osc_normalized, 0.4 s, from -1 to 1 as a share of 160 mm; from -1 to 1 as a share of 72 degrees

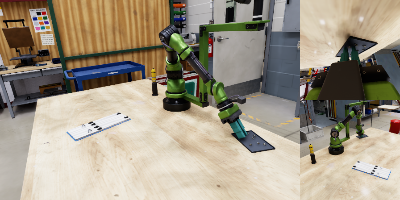R -20 474 22, -19 54 -82, -95 -33 0, 12. Camera 621 1013 473, -38 -86 -33, -90 43 -8

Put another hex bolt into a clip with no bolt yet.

[0.000, 0.000, 0.000, 0.000, 0.000, 0.000, 0.82]
